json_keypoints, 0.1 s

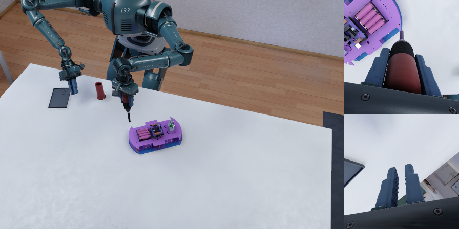R 481 -50 81, 54 56 -63, -29 82 49, 12. L 513 311 214, -1 0 -100, -6 -100 0, 35. Base. Camera 1404 1029 1378, -59 -32 -74, -48 88 0
{"right": {"points": [416.7, -117.5, 157.0, 485.8, -63.3, 73.7, 476.6, -37.1, 89.1]}, "left": {"points": [513.4, 310.7, 334.1, 510.9, 283.1, 214.1, 514.1, 338.5, 214.2]}, "base": [0.0, 0.0, 0.000]}

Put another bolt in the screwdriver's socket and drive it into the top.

{"right": {"points": [414.9, -120.3, 165.2, 477.7, -84.1, 68.2, 476.9, -56.2, 83.3]}, "left": {"points": [514.7, 321.4, 318.1, 512.6, 311.6, 198.1, 514.4, 331.6, 198.2]}, "base": [0.0, 0.1, 0.000]}
